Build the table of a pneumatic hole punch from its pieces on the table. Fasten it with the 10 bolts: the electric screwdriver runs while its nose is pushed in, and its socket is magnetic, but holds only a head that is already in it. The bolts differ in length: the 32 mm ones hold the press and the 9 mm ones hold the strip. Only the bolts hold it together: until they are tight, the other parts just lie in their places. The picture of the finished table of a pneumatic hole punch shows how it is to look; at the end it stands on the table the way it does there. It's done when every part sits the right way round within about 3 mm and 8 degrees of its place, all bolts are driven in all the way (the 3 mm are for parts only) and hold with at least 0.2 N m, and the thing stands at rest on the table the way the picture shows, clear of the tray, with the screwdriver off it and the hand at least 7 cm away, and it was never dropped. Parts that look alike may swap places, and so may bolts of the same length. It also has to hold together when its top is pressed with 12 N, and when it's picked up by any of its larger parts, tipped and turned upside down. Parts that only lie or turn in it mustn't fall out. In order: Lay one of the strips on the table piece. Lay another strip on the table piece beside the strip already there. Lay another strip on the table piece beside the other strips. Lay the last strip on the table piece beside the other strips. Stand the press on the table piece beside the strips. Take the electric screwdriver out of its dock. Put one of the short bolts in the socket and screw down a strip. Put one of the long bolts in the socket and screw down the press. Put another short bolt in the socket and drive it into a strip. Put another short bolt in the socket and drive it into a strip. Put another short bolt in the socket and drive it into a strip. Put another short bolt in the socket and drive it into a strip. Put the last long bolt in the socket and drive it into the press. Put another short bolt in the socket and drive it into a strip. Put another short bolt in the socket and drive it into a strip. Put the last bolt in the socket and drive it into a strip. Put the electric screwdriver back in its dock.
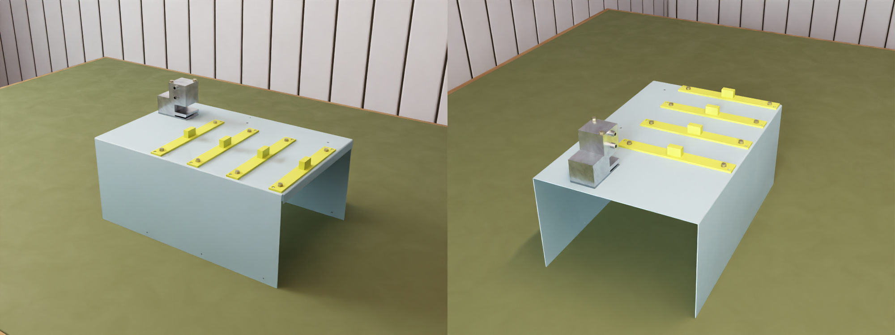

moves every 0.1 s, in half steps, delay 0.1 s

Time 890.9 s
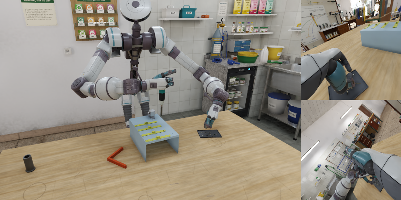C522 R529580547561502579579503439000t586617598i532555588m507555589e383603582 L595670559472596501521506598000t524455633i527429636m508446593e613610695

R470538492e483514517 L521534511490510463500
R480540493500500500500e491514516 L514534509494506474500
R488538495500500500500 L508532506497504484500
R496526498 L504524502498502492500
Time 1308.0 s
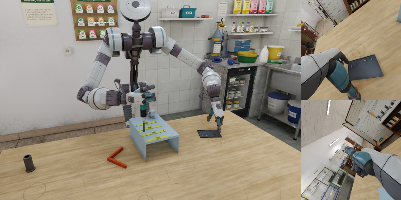C522 R510590511592496539539497408000t584618598i532550584m507550584e383624601 L612670568494598517465482592075t521507653i521377655m509446593e621598697

L498490498496486498500t500491500i500509500
L498490496496484496500t500490500i500509500e500500500
L502492496494482496500t500490500i500510500
L502490496494480496500t500490499i500510496
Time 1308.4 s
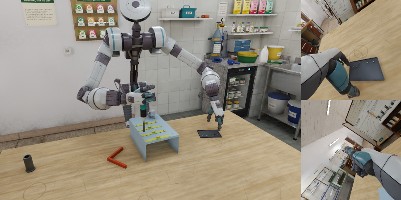C522 R510590511592496539539497408000t584618598i532550584m507550584e383624601 L612668568494599514455485588058t521496654i522389655m509446593e621599697

L500490498494480496500t500491496i500510491
L498488496496480496500t501491490i502509486
L498490496496480496500t502490484i503509485
L498492496494480496500t502492485i503509490
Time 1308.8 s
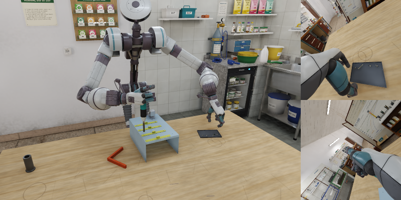C522 R510590511592496539539497408000t584618598i532550584m507550584e383624601 L612666567495599510443489581037t522483646i523404642m509446593e620600698

L498496496494480496500t501493490i501509496
L500500496494480496500t500492495i501510499
L500504496496482496500t500490498i501510500
L498512496496482496500t500492500i501510500
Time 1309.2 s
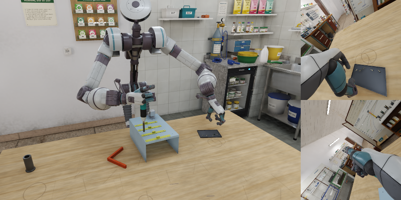C522 R510590511592496539539497408000t584618598i532550584m507550584e383624601 L612665566496600505432494573020t524472633i526417635m509446593e619603697

L498516496494480496500t500494500i501510500
L498518496494480494500t500493500i500505500
L500518496496480494500t500493500i500504500
L498520494496480496500t500492500i500502500e485518485
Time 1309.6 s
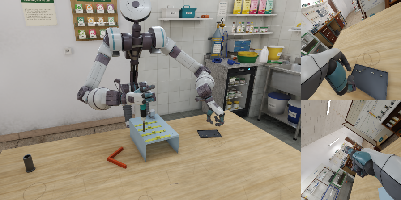C522 R510590511592496539539497408000t584618598i532550584m507550584e383624601 L612668565499600501423499563005t524462633i527427635m509446593e616607695

L498520496494480496500t500502499i500503499
L498520496494482496500t501496497i502508496m500500497
L498520496494484496500t502489494i503513493m500501496
L500524496496486496500t502486494i503513493m500500496
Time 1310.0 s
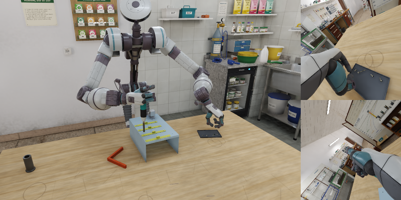C522 R510590511592496539539497408000t584618598i532550584m507550584e382624601 L612672563501600498415502552000t524457631i528434633m509446591e612611693

L500528498498488496500t501491497i501505498m500500496
L500528500498492498500t499502503i497491505m500500504
L500524500498494498500t499503504
L500518500
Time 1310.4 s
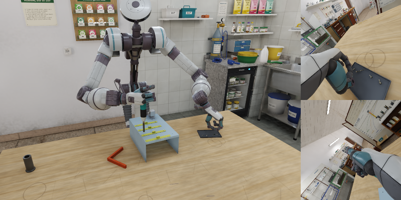C522 R510590511592496539539497408000t584618598i532550584m507550584e382624601 L612678563503600496411505545000t524453632i529431635m509446592e608615691

L500512500i499498501
Li499499500
hold
hold
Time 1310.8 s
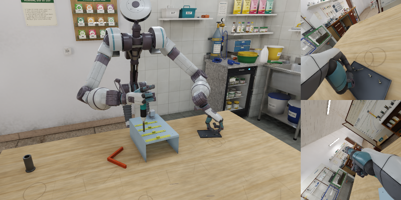C522 R510590511592496539539497408000t584618598i532550584m507550584e382624601 L612680563504600496411505545000t524455634i527429635m509446593e608616691

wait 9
Le484518503
Le465540508
Le451554509
Le445556509
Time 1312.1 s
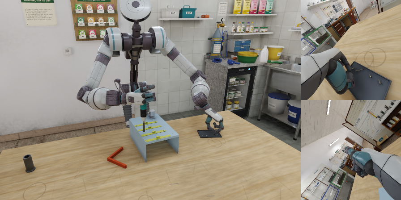C522 R510590511592496539539497408000t584618598i532550584m507550584e383624601 L612680563504600496411505545000t524455634i527429635m509446593e605619692

Le442554507
L498500500e438554502
Le434554500
Le430552498
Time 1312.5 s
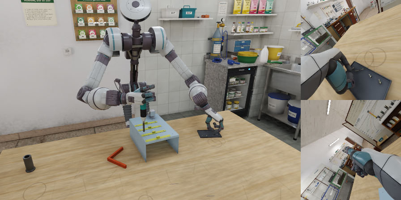C522 R510590511592496539539497408000t584618598i532550584m507550584e383624601 L612680563503600496411505545000t524455634i527429635m509446593e594630693

Le426548494
L500500500e430542492
hold
hold
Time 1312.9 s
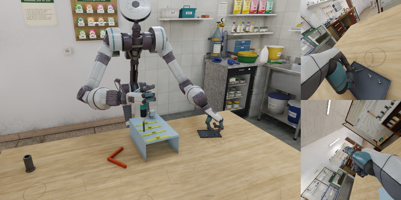C522 R510590511592496539539497408000t584618598i532550584m507550584e383624601 L612680563503600496411505545000t524455634i527429635m509446593e580640693

hold
hold
hold
hold
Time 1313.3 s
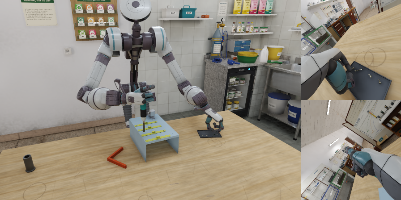C522 R510590511592496539539497408000t584618598i532550584m507550584e383624601 L612680563504600496411505545000t524455634i527429635m509446593e578641692

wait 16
L500500500
L498502496
L497504490
L495504486
L495504482
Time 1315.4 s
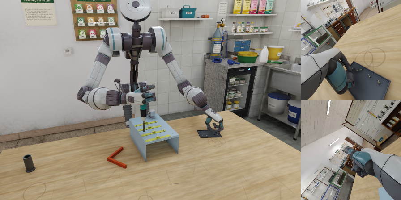C522 R510590511592496539539497408000t584618598i532550584m507550584e383624601 L612680561504600496411505545000t524455634i527429635m509446593e577641691

L495506480
L495508482
L495510488
L496510492500500500500
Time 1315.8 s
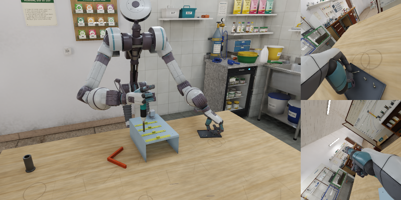C522 R510590511592496539539497408000t584618598i532550584m507550584e383624601 L611682558504600496411505545000t524455634i527429635m509446593e576641688

hold
L500504498
hold
hold
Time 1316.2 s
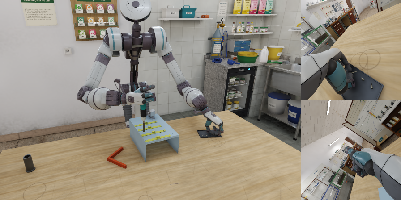C522 R510590511592496539539497408000t584618598i532550584m507550584e383624601 L610683557504600496411505545000t524455634i527429635m509446593e576641686

L502500500
hold
hold
hold
Lt500500499
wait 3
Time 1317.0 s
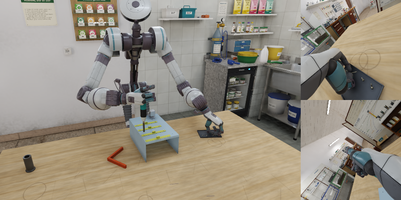C522 R510590511592496539539497408000t584618598i532550584m507550584e383624601 L611683557504600496411505545000t524455633i527429635m509446593e576641686

L500502500
hold
L498504502t500499500i500502500
L498504502t500496500i500505500
hold
L500504500t500496501i500504501
Lt500497501
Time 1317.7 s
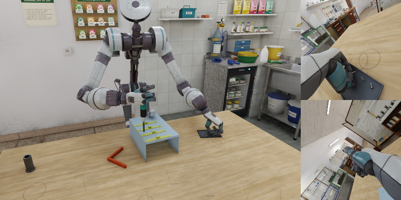C522 R510590511592496539539497408000t584618598i532550584m507550584e383624601 L610684557504600496411505545000t524452633i528433635m509446593e575641687

Lt501500500i500501500
Lt501499498i501502498m500500498
L500504500m500500496
Lt500497499i500503499
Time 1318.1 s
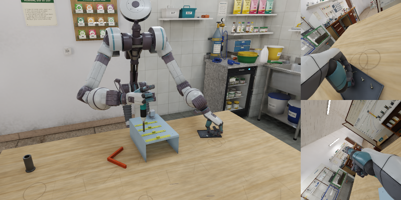C522 R510590511592496539539497408000t584618598i532550584m507550584e383624601 L611684557504600496411505545000t524451633i528434635m509446592e575641687

Lm500500496
Lt501497499m500500497
hold
Lm500500498
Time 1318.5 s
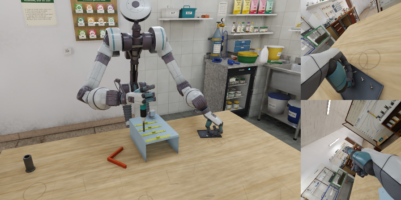C522 R510590511592496539539497408000t584618598i532550584m507550584e383624601 L610684557504600496411505545000t524451633i528435635m509446587e575641686

Le427534486
hold
hold
L502500502m500499499
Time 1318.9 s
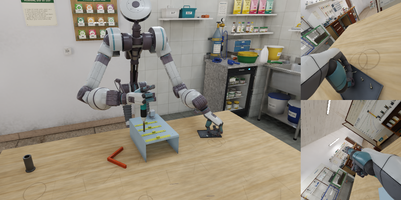C522 R510590511592496539539497408000t584618598i532550584m507550584e383625601 L610683557503600496411505545000t524451633i528435635m509446585e566645685

L500498502m500499497
L500492502
L498486500m500500497
L500486500
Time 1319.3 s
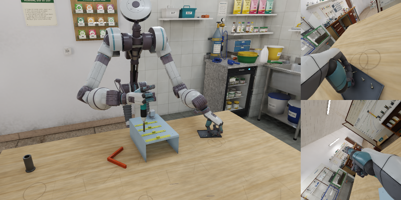C522 R511590511592496539539497408000t584618598i532550584m507550584e383624601 L611683557504600496411505545000t524451633i528435635m509445583e566645685

L500492500
hold
L500498500
hold
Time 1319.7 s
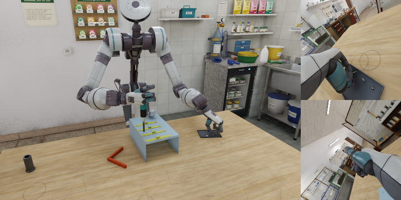C522 R510590511592496539539497408000t584618598i532550584m507550584e382624601 L610681557504600496411505545000t524451633i528435635m509445581e567645685

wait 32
R502498502
R506496504 L502494502
R510494509498498502500 L502488502
R517492515498496502500 L500478500
